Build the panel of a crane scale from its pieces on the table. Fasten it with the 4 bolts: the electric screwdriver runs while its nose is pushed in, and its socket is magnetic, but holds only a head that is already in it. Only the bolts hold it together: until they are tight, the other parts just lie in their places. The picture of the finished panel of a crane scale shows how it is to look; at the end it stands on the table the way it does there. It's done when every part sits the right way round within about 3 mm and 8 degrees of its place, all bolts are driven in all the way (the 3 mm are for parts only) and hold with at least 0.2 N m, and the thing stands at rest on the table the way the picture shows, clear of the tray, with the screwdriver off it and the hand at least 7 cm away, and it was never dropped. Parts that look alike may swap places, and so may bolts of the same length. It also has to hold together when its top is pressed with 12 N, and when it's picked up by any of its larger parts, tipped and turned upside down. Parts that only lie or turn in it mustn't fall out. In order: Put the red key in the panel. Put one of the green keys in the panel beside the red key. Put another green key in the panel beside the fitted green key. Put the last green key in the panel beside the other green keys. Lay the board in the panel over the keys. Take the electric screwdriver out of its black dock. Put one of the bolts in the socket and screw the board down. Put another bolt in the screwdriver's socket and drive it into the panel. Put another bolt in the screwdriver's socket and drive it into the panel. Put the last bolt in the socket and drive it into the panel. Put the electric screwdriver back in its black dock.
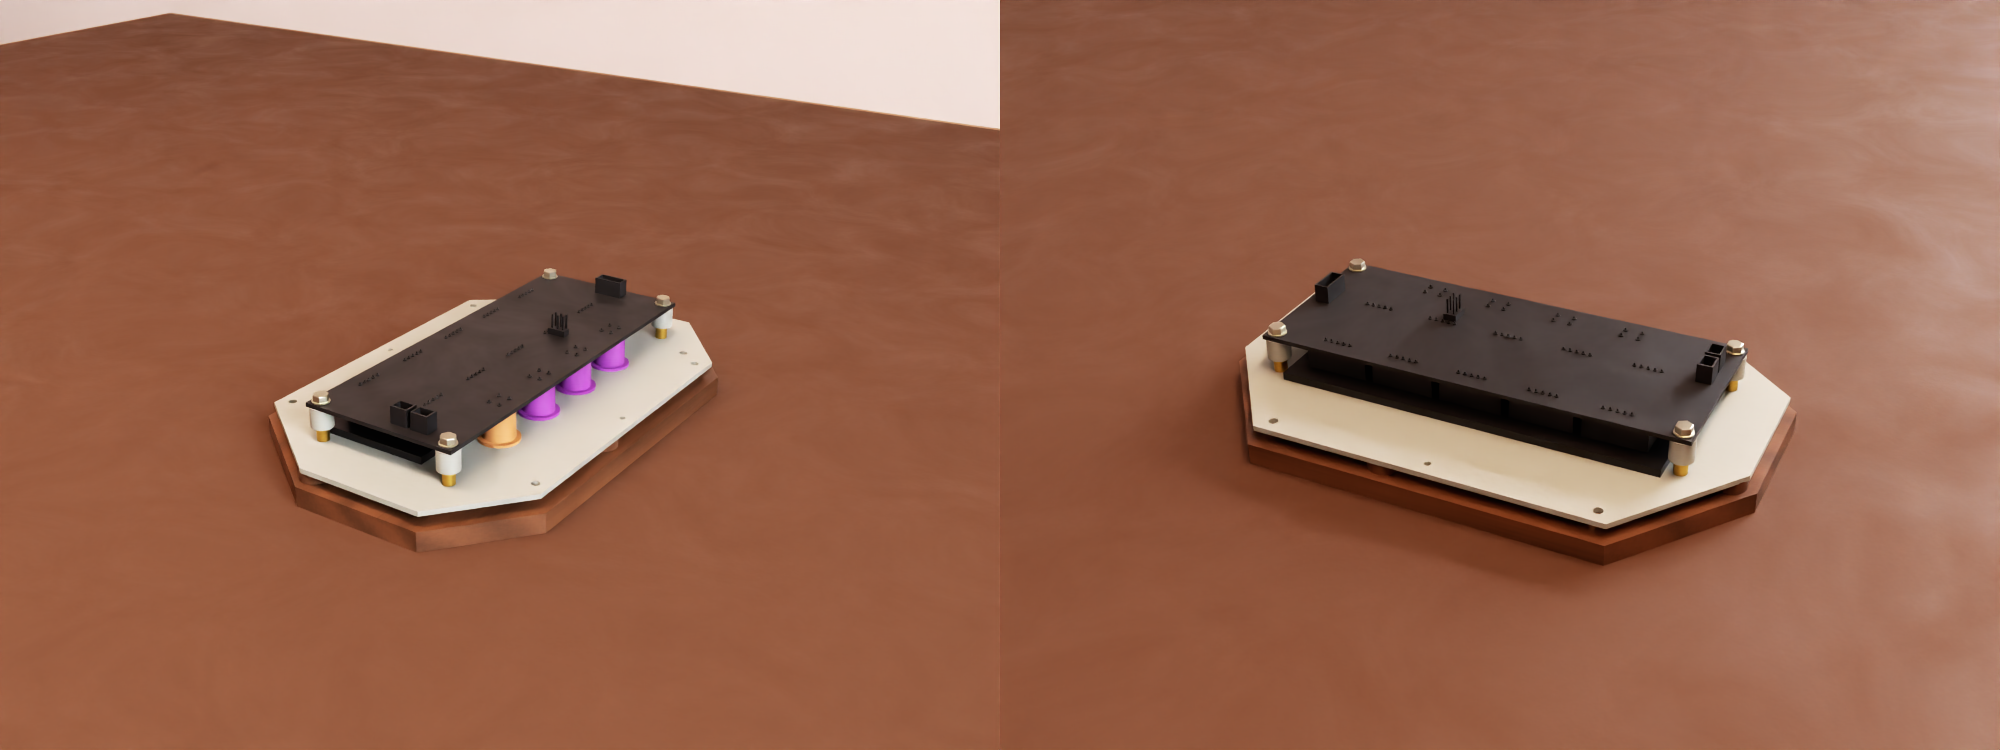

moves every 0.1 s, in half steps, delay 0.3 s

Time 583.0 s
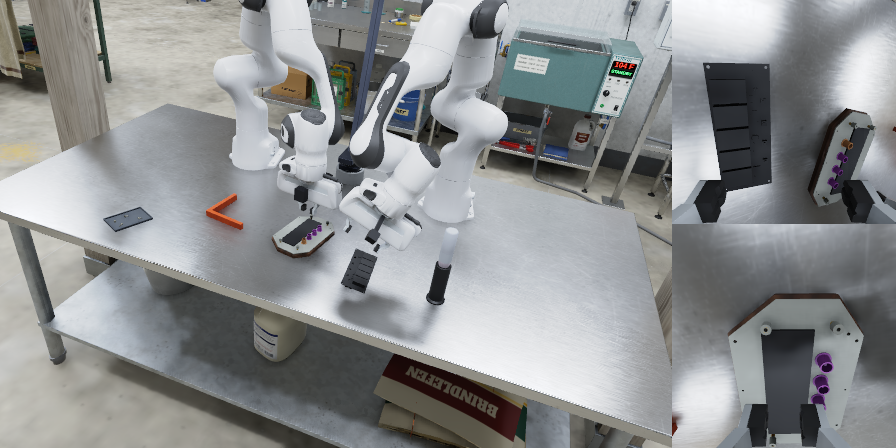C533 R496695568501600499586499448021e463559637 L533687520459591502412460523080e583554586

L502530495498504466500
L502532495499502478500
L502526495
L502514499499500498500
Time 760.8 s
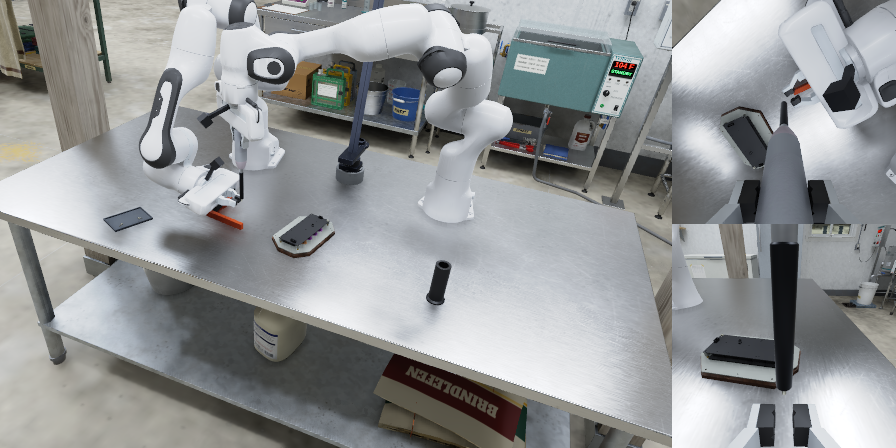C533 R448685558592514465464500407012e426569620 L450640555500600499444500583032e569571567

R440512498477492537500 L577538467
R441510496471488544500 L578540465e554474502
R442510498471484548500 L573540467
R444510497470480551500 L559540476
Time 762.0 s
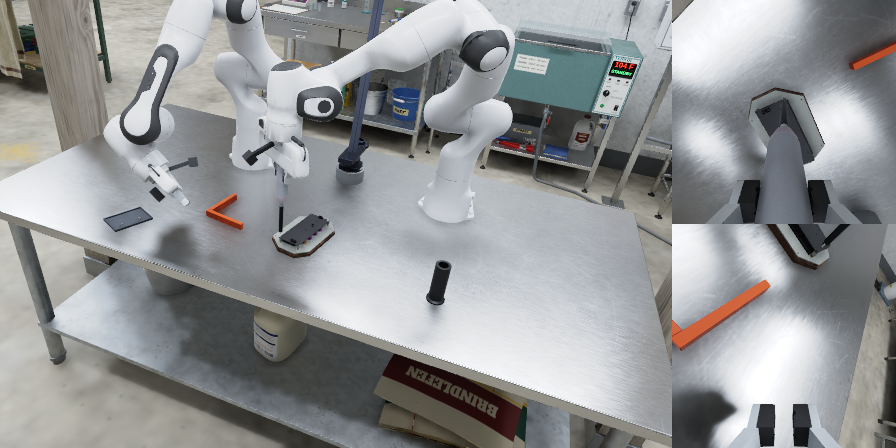C533 R410691558570567473523445420012e426564626 L479658544499600500444500583032e587561568

R438514499487458545500
R441512500491456544500
R443510499495456542500
R446508498498458538500
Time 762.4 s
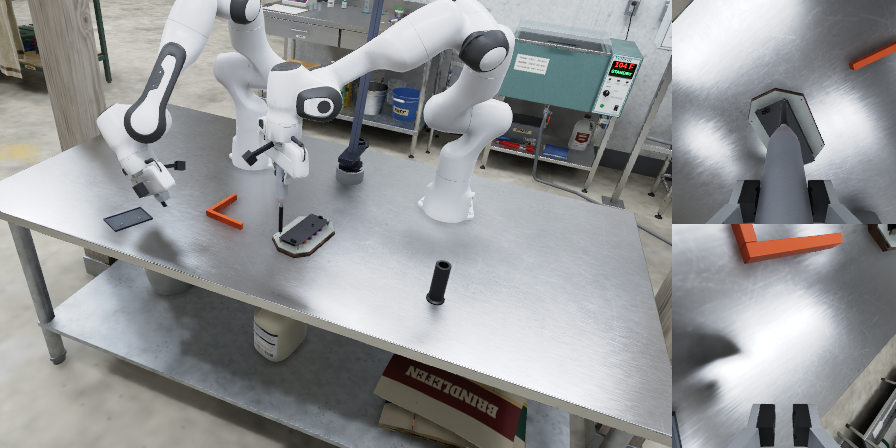C533 R397693558550584480561449439012e428564626 L478658544499600499444500583032e587561568

R449510499500460535500
R452510500501462530500
R456510500502466528500
R456510500503468527500
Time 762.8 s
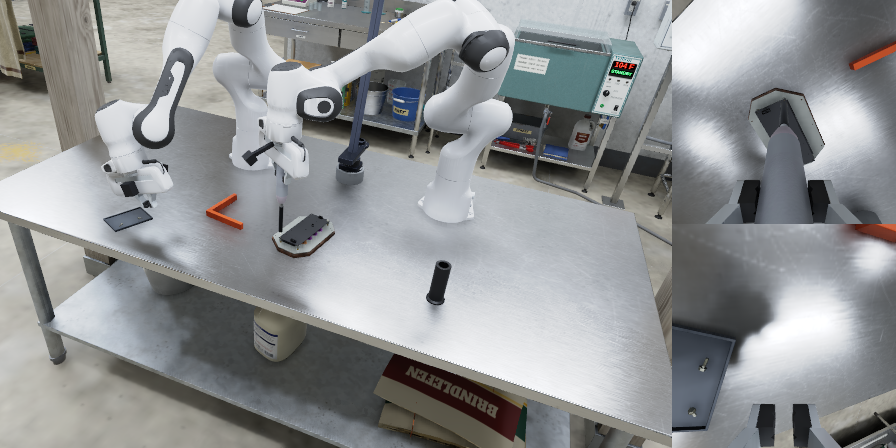C533 R384695558528595489589470467012e430565624 L478658544499600499444500583032e587561568

R458510499506470524500
R452514500506476519500
R447516500504482514500
R461522502501490508500
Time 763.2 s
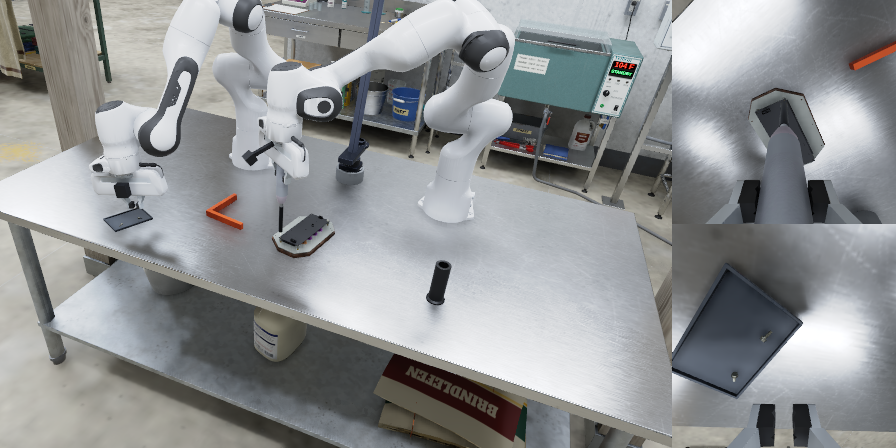C533 R374697558510599495599490492012e431567620 L478658544499600499444500583032e587561568

R480524500
R494516501
R498506501500500500500
hold
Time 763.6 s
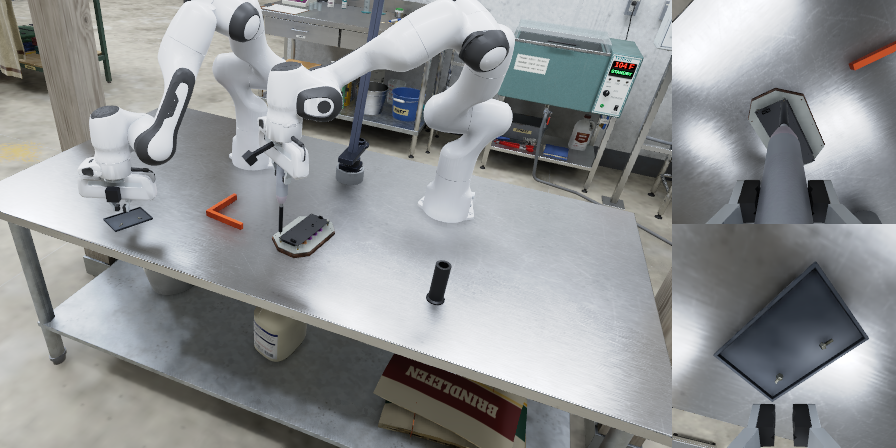C533 R364700558500600499600500506012e429572616 L478658544499600499444500583032e587561568

hold
hold
hold
hold
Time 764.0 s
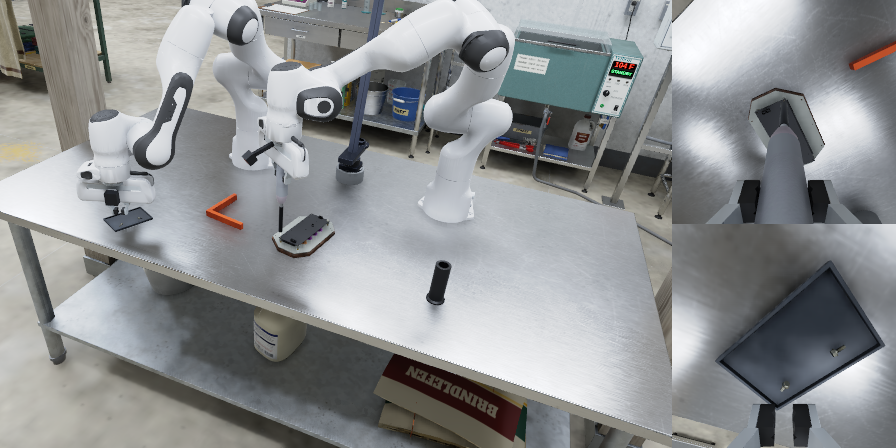C533 R364703558499600499600501506012e428573615 L478658544499600499444500583032e587561568

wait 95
R500508500e505508491 L501502502
R500520500500502500500 L503506503
R503528501 L503508501
R500526500500502500500 L500506500
R501520497 L500504500
R500514500 L500504500
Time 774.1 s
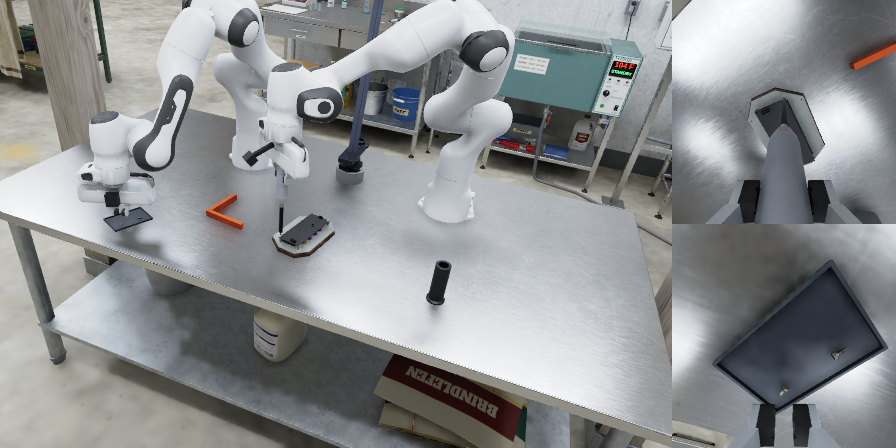C533 R364705558500600499600500505012e429576613 L479659544499600499444500583032e587561568

R500508500
R500506500 L500502500
R500506500 L500502500
L501502502
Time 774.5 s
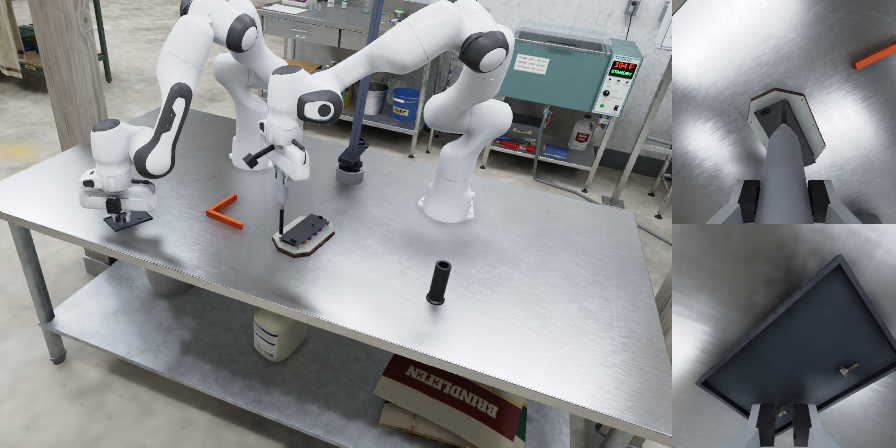C533 R364709558500600499600500505012e428577611 L479660544499600499444500583032e587562567

R500504500 L502502499
R500504500 L502502499
L501502497
hold
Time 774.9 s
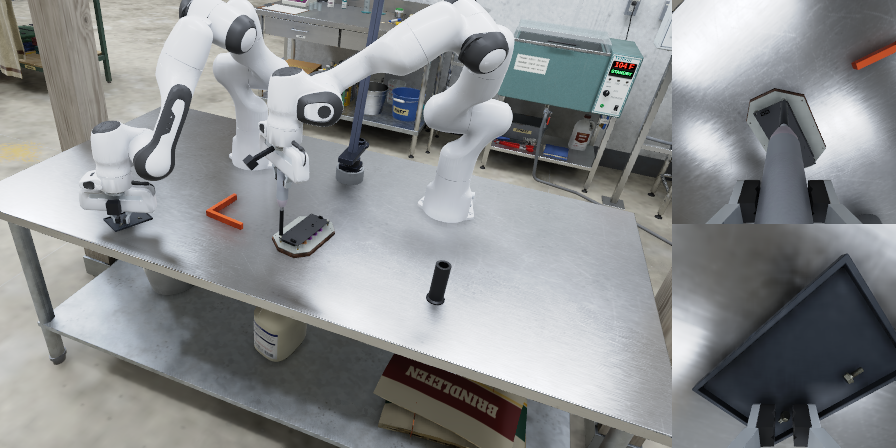C533 R364710558500600499600500505012e427578611 L479661544499600500444500583032e587562567

hold
R500500500500500500488 L500498500
hold
hold
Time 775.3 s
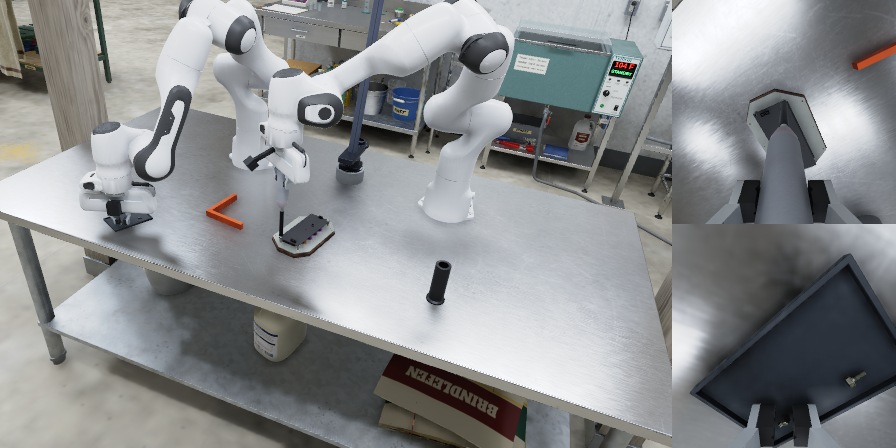C533 R364711558500600499600500505012e427578611 L479661544499600500444499583032e587562567

hold
hold
hold
hold
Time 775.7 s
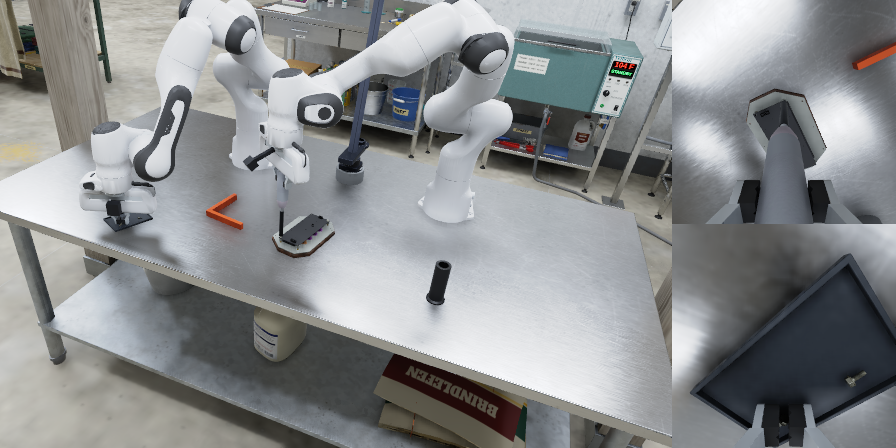C533 R364711558500600499600500505006e427578611 L479661544499600500444500583032e587562567

hold
hold
hold
hold
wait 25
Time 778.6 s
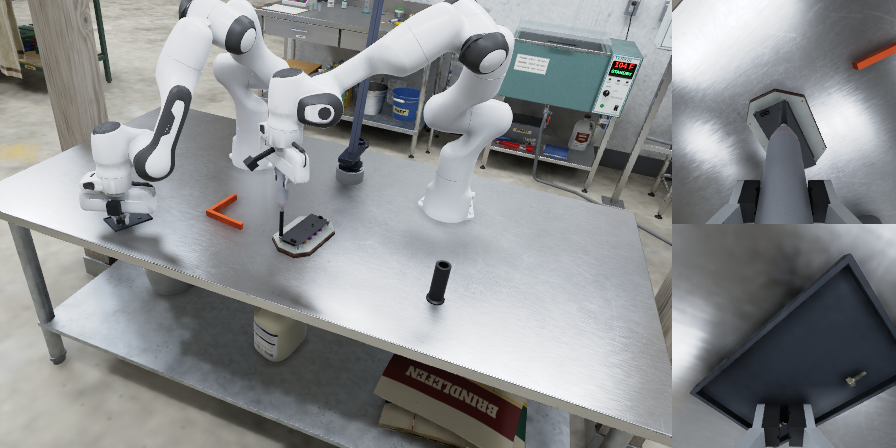C533 R364711558500600499600500505006e427578611 L479661544499600500444500583032e587562567

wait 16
R501496502 L500500500
R498488505 L500502500
R497484512 L500504500
R496490520 L500506500
R496500520
R497508512 L500508500
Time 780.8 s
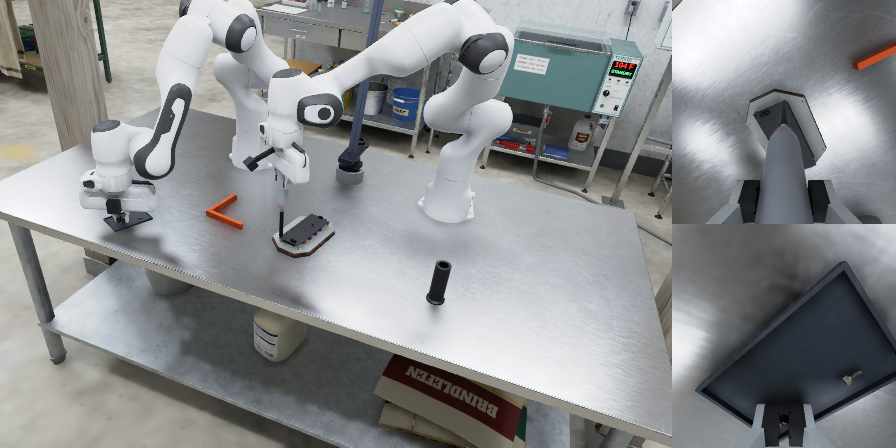C533 R363709559500600499600500505006e427577612 L479662544499600500444500583032e587562567

R500510504 L502508499
R500508500 L502508499
R500504500 L502508499
R500504500
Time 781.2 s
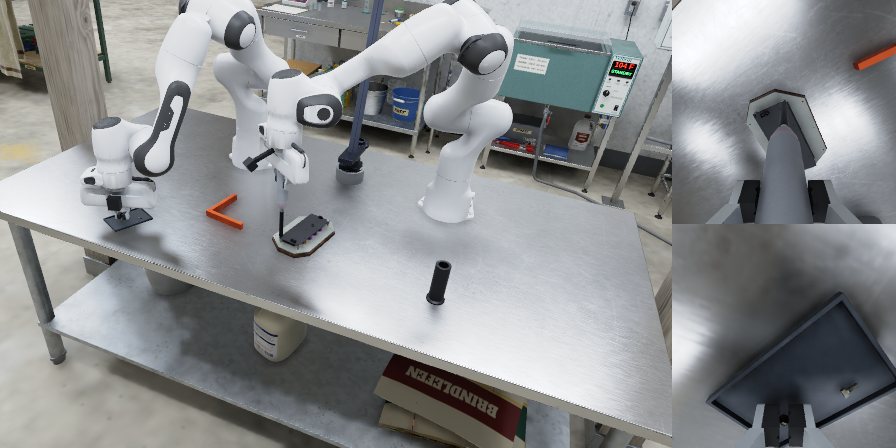C533 R363709562500600499600500505006e427576613 L479662544499600500444500583032e586563566

R500504500500500500515
R498502501500500500506
hold
R500500500
